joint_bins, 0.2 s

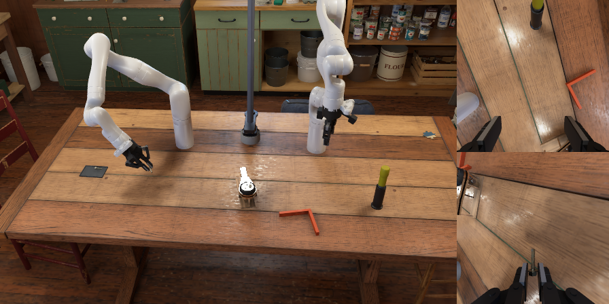R joints -74 50 -53 109 10 56 42, 371 -432 867, -3 57 -82, 37 -76 -53, 13. L joints 33 1 36 109 -1 70 -70, 369 341 1051, 0 0 -100, 96 -29 0, 81. Camera 1814 136 2060, -79 -11 -60, -11 99 -4

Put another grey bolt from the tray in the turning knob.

142 126 132 136 107 118 99 24 128 128 128 128 128 128 128 241
